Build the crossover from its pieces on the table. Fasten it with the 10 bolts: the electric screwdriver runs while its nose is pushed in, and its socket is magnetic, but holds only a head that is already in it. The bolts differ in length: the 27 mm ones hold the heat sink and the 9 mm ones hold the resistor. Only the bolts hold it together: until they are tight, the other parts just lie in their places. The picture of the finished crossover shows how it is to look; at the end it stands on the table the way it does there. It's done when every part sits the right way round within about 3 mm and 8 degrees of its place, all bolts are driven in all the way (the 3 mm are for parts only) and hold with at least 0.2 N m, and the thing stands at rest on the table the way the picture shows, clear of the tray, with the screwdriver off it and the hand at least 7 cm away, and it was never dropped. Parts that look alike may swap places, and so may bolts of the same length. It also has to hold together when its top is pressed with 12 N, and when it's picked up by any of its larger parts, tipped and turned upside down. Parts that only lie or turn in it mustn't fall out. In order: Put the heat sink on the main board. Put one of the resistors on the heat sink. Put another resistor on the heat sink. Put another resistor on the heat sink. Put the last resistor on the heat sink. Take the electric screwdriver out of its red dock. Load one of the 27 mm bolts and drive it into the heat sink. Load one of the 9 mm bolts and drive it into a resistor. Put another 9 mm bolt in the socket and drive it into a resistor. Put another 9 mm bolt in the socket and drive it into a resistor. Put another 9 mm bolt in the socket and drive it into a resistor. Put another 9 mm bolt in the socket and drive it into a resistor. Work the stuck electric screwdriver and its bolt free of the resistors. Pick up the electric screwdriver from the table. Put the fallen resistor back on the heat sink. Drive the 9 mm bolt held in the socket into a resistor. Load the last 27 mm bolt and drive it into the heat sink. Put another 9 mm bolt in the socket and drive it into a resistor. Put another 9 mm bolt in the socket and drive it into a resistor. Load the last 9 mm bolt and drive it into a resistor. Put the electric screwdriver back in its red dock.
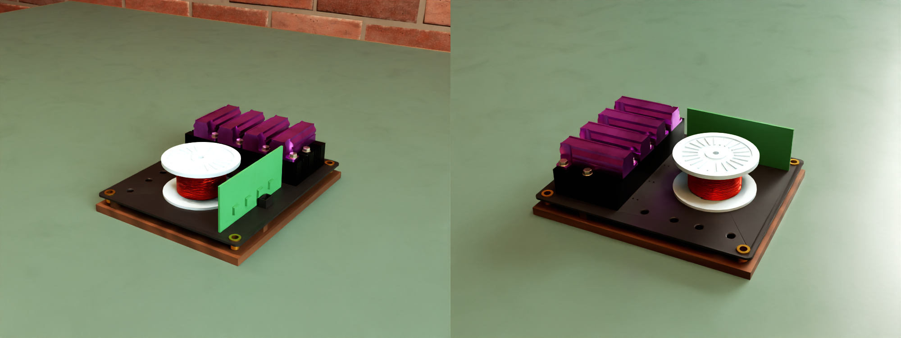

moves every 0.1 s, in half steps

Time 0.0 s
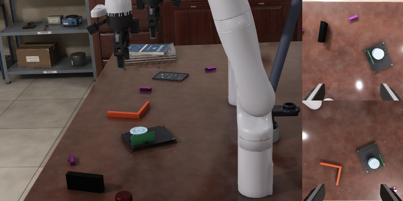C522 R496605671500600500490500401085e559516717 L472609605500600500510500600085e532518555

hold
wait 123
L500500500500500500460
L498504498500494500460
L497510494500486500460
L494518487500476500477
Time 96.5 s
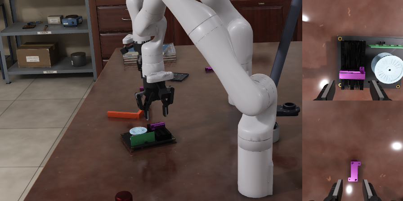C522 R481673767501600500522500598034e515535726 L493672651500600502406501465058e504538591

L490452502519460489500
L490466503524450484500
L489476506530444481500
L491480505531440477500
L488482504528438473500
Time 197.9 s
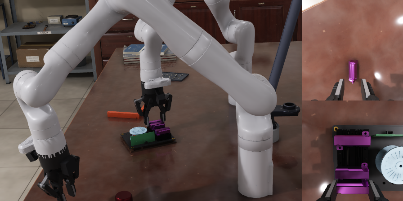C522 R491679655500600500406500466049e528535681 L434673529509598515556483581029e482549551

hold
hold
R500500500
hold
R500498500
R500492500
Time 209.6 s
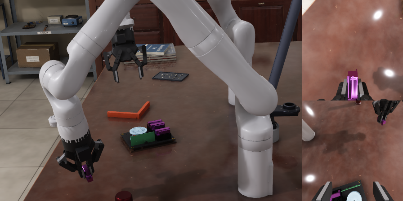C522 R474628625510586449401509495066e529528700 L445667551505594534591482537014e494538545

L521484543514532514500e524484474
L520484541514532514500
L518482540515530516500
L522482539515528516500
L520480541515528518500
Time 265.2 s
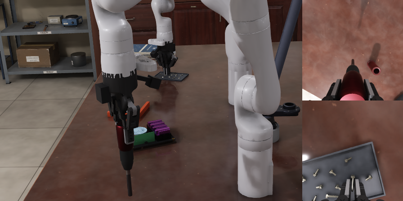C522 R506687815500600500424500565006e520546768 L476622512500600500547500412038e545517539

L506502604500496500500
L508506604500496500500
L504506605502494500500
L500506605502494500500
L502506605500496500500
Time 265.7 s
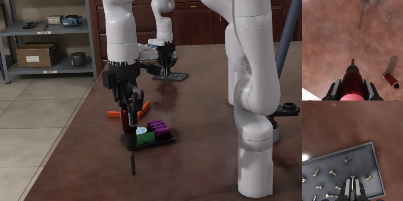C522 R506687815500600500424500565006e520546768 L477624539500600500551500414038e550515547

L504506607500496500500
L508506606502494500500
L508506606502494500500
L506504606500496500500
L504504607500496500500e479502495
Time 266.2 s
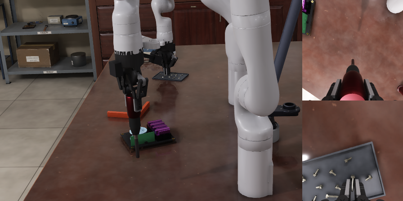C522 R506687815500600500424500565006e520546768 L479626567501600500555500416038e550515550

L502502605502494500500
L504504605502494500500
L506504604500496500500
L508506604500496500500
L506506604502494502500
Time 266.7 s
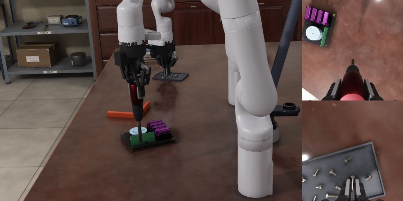C522 R506687815500600500424500565006e520546768 L481628594501600500559499419038e540517551

L504508607502494502500
L504506607500496500500
L505504600500496500500
L506502590502496500500
L505502574502496500500
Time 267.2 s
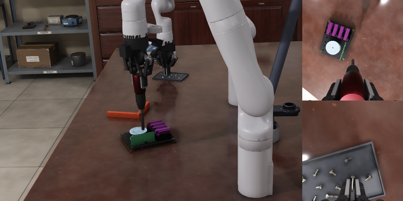C522 R506687815500600500424500565006e520546768 L482629620501600500563500422038e526520560

L502500552
L501498530
L500498512
hold
L500498500
hold
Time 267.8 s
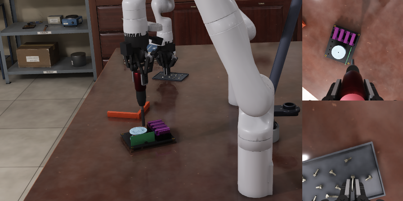C522 R506687815500600500424500565006e520546768 L482629626501600500563500422038e522522563

hold
L500498500
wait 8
R500500500500500500495
hold
hold
hold
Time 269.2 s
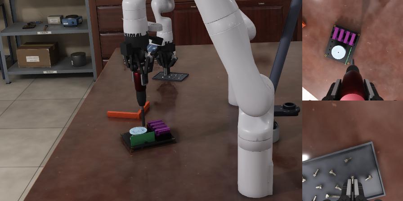C522 R506687815500600500424500565002e520546768 L482629626501600500563500422038e522522563

hold
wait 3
R500494500
R500484498
R498474498e499488480
R498472498
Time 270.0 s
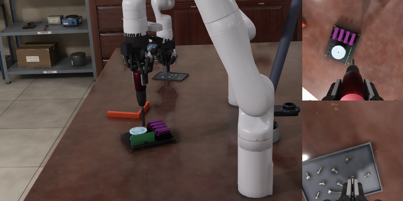C522 R506684815500600500424500565002e520544766 L482629626501600500563500422038e522522563

R500478500
R500488502
hold
hold
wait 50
R499500496 L500498502
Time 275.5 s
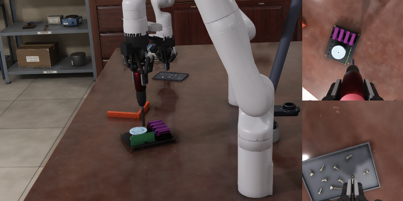C522 R506681815500600500424500565002e521543765 L482629626501600500563500422038e522522563

R498498484498496498500 L503498510502500502500
R495498466493492497500 L507498519507500503500e499500496
R493498442487488496500 L511498533509500503500
R492500422481486495500 L515500542513500504500
R488498407477482495500 L519502556517500504500
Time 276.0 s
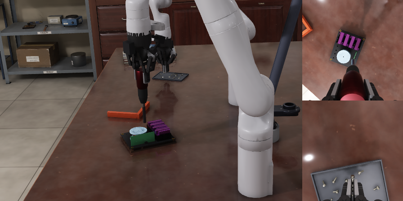C522 R505681804503600492420507559002e520542762 L484630632499600507563506423038e522522563

R486498397473480494500 L521502559517500505500
R486496393471480496500 L522500563519500505500
R486494393471480496500e489504492 L524500563519500505500
R488492395471480498500 L522500563519500505500
R488494395471480498500 L524502563519500505500
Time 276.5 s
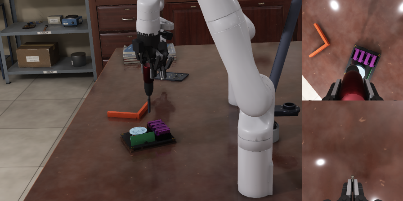C522 R501680776510595469411522540002e519542760 L490631648494597522563521425038e525521565

R488496397471480498500 L524502563519500505500
R486498395470480501500e480516501 L522502561519500505500
R486496395470482503500 L520504562519500505500
R486494393470482503500 L520504562519502505500
R484494395470482503500 L520502562519502505500
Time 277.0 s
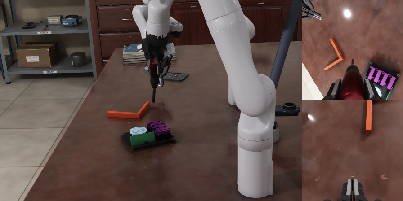C522 R497678749516584449406528517002e515545760 L495632665490592538561536430038e525521568

R486494395468484505500 L519504556517500505500
R486496397468484505500 L516506550515500504500
R490498396468486505500e471532508 L513508543512500502500
R488498397469486507500 L507512531509500503500
R489496401471486506500 L503516522
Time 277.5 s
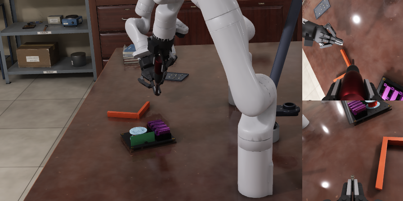C522 R494677721522568430404526495002e508553762 L499634677487587548560545434038e525522574

R491494412473488506500 L498516514
R493494426479492505500 L496514511
R494496448484496504500 L497508507
R497498466490498503500 L499504504
hold
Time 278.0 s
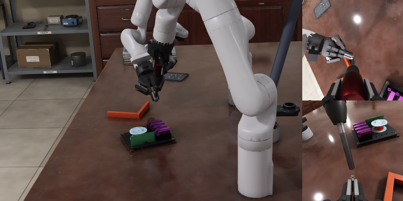C522 R492676705525557422403520484002e503559763 L498638679487586549560546434038e523524578

R500500498
hold
hold
hold
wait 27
R500498498
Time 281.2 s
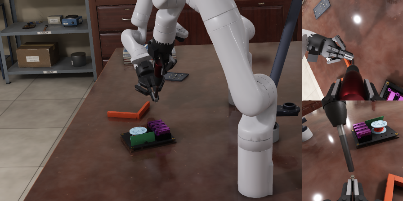C522 R492676704525556421403520484002e503559764 L498638679487586549560546434038e523524578

R497498496
R497496492
R497494492
R499492492
R501494494
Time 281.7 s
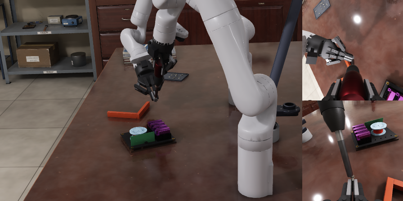C522 R492675702525556421403520484002e503558763 L498638679487586549560546434038e523524578

R501496496
R504494497
R506494499
R506494499 L502502500502500500500
R506496499498498502500e499498496 L502502500502502502500
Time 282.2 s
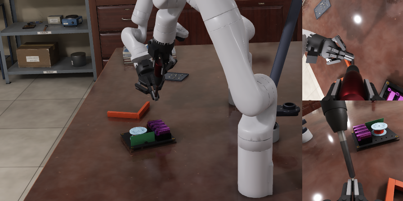C522 R493674702524557421403520484002e504557762 L498638679487586549560546435038e524523577

R504496497495494509500 L500502500499514508500e485504496
R499496496494490515500 L500502502494528515500
R497498496493488517500 L498504500495534517500
R497498496493488519500 L500504500495534519500
R497498496495490517500 L500504500495534519500
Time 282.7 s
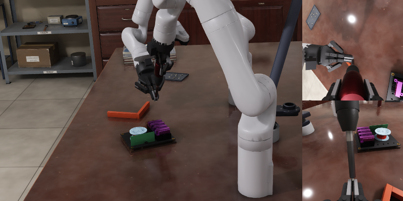C522 R492674702523557421403504475001e505557764 L499638679487586549534550421038e520525576

R497496496496492513500 L500502502495534519500
R498496498497496507500 L498502500495536519500
L500502500495536519500
L500502502495536519500
R502498498 L500504500495536519500
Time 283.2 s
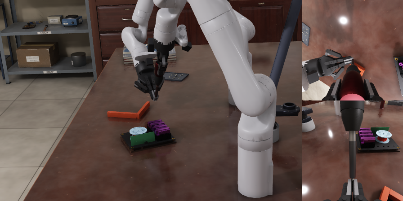C522 R492674702523557421404500472001e506557765 L499637679487587548499549413038e518525575

L500504500495536517500
L500502500495534519500
L500502502495534519500
L500502502495534519500
L498502502495536517500
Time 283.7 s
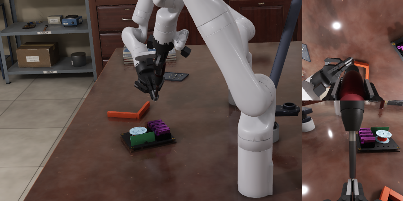C522 R492674702523557421404500472002e506557765 L499637679487587548464541416038e514527574

L498502502495534517500e475512496
L498504502498520510500
L500504500501508504500
hold
hold
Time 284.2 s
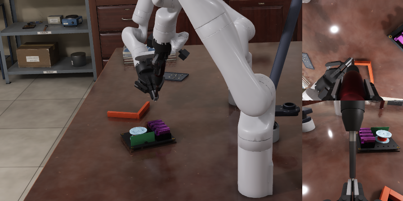C522 R492674702523557421404500472001e506557765 L499638679488587548450536421038e511528573

hold
L500502502
hold
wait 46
R500498498498500500514
R500498498498500500507
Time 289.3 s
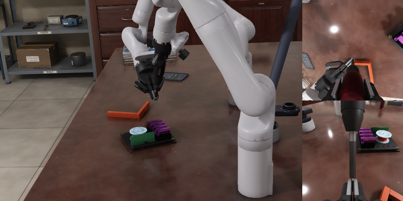C522 R492674702523556421404500472004e506557765 L499638679487587548450536421038e511528573

hold
hold
hold
R499500504 L500494498
R497496509 L501488494
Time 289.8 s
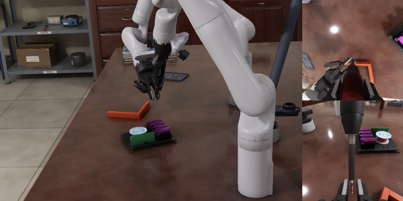C522 R492673702523556420404499472013e506557765 L499638679488587548451536421038e511528573

R498492525504502497500 L504482487500496498500
R498490541508502497496 L505478479497492494500
R501494561514504496500 L501476469495484491500
R504496576517508495500 L498474462494478487500
R506500592523512494500e527468492 L499478456491472483500
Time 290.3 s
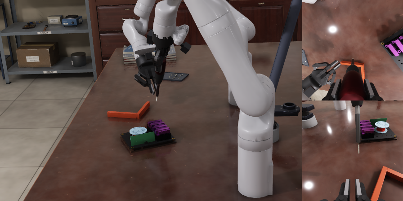C522 R492672716521564426403505477008e510553766 L499632672489590543464537414038e514526568

R509504600527512494500 L501480453489466481500
R510508606529514494500 L501484451487464480500
R511510610531516493500 L498488450487462480500
R511512610531516493500 L496490448487462482500e513494492
R508510606529516494500 L496492448485462484500
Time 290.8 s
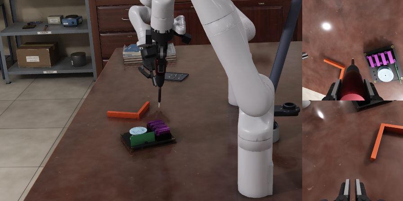C522 R495674744516580442401515494008e517546764 L499629659493595529500529404038e519523564

R510510606530516495500 L496494448486460486500
R510508608530516497500e512484488 L496496450486460486500
R510508608530518497500 L499500452484460486500
R510508606530518497500 L497500452484460488500
R508506606530520497500 L497502452484460490500
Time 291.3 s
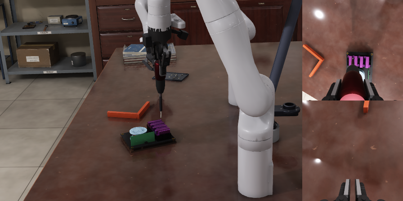C522 R498676772511592463402517514008e520543763 L499629646497599514537514408038e523522564

R510506604528520500500 L496504450484462490500
R510506604529520502500 L497508454485464492500
R512506605529520502500e504496499 L498506462487468494500
R510506606529520504500 L500506472489476496500
R510510606527520504500 L499504480493484497500
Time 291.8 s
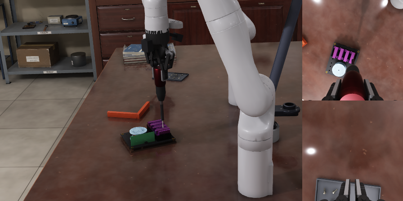C522 R500678797505598483406511533008e522542764 L498630636500600503561503421038e525521566

R511510596525518504500
R510508581523516505500 L499498496498498500500
R509504559517512504500e498502500
R506502542510508502500
R501500520506504501500
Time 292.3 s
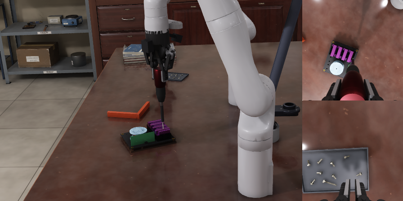C522 R502679817500600499411501546008e522543767 L498631635500600501563501423038e525521566

R499500508
hold
hold
hold
hold
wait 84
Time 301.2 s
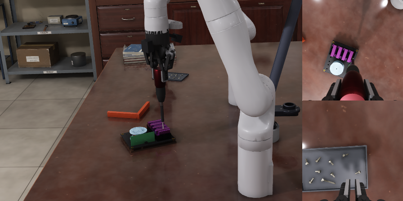C522 R502679817500600500412500547008e522543766 L498631635500600501563501423038e524521566

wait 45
L500506500
L500518502
L502524502e482506503
L502520500
L502510500
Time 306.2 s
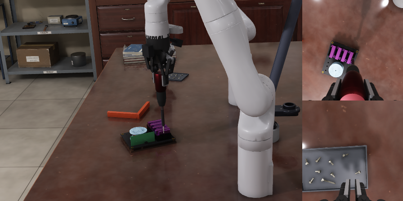C522 R502679817500600500412500547008e522543766 L498635635500600501563501423038e522522567

L504506499
L502502502
L498502500
L496502499
L499500496
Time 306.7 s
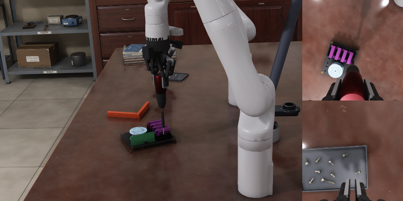C522 R502679817500600500412500547008e522543766 L498636635500600501563501423038e521523567

hold
L504496501
L501498504
L497498505
L494500503
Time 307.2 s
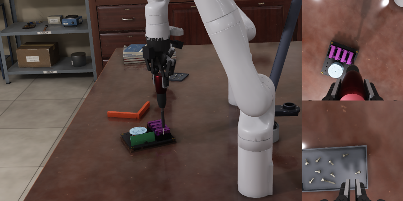C522 R502679817500600500412500547008e522543766 L498636635500600501563501423038e521523567

L500504498
hold
hold
hold
hold
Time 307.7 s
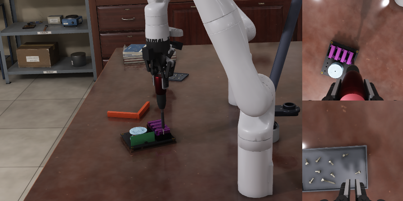C522 R502679817500600500412500547008e522543766 L498637635500600501563501423038e521523567

hold
hold
hold
hold
hold
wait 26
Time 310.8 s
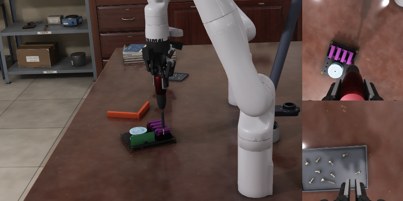C522 R502679817500600500412500547008e522543766 L498637635500600501563501423038e521523567

hold
hold
hold
hold
hold
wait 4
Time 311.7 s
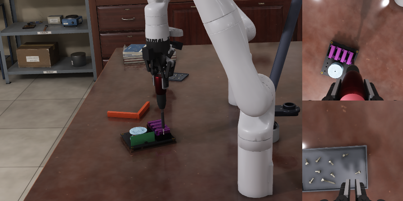C522 R502679817500600500412500547008e522543766 L498637635500600501563501423038e521523567

hold
hold
hold
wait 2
L500504500
L500510500
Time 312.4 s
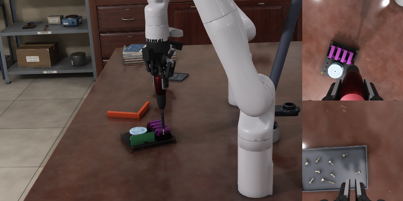C522 R502679817500600500412500547008e522543766 L498637635500600501563501423038e521523567

L500516500
L500516500
L502512500
L504506499
L500500500
